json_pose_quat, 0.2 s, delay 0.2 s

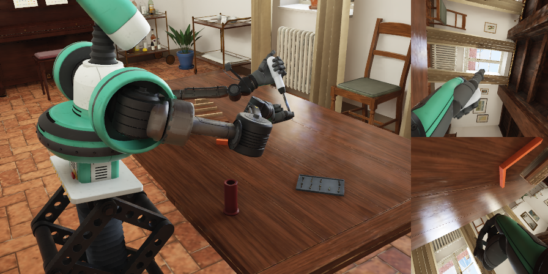R 723 3 152, 97 -24 -7, 17 81 -56, 0, tips 18 41 106, 19 53 107, 7 45 63, -11 43 56, -22 41 51. L 739 90 357, 41 -59 70, -90 -38 22, 0, tips 66 -96 78, 21 -38 84, 5 -32 74, -11 -31 70, -28 -39 74. Base. Camera -230 -1033 706, 44 79 -41, 86 -50 -4
{"right": {"position": [0.723, 0.003, 0.152], "rotation": [0.623, -0.126, 0.720, -0.279], "gripper": 0.000, "thumb": [0.018, 0.041, 0.106], "index": [0.019, 0.053, 0.107], "middle": [0.007, 0.045, 0.063], "ring": [-0.011, 0.043, 0.056], "little": [-0.022, 0.041, 0.051]}, "left": {"position": [0.739, 0.090, 0.357], "rotation": [0.543, 0.369, -0.125, 0.744], "gripper": 0.000, "thumb": [0.066, -0.096, 0.078], "index": [0.021, -0.038, 0.084], "middle": [0.005, -0.032, 0.074], "ring": [-0.011, -0.031, 0.070], "little": [-0.028, -0.039, 0.074]}, "base": [0.000, 0.000, 0.000]}

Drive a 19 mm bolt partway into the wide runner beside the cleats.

{"right": {"position": [0.723, 0.002, 0.151], "rotation": [0.634, -0.070, 0.700, -0.321], "thumb": [0.019, 0.055, 0.097], "index": [0.023, 0.037, 0.094], "ring": [-0.011, 0.043, 0.055]}, "left": {"position": [0.746, 0.093, 0.357], "rotation": [0.500, 0.412, -0.083, 0.757], "thumb": [0.064, -0.095, 0.080], "index": [0.022, -0.038, 0.076], "middle": [0.005, -0.033, 0.066], "ring": [-0.011, -0.032, 0.065], "little": [-0.028, -0.040, 0.072]}}
